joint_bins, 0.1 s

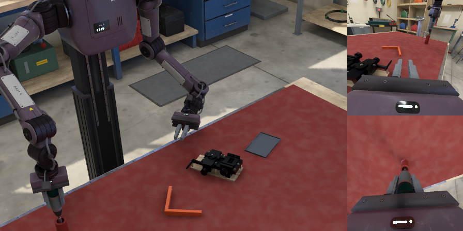R joints 85 59 -113 68 -63 7 -59, 505 -468 182, 0 0 -100, -34 -94 0, 34. L joints -14 4 17 71 -73 9 154, 396 108 104, 57 -81 -15, -82 -58 0, 16. Torso joints 874. Base. Camera 1679 -796 1263, -68 47 -56, 59 80 -5

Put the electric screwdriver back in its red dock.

124 125 128 123 132 129 127 0 128 128 128 128 128 128 128 37 128 128 128 128
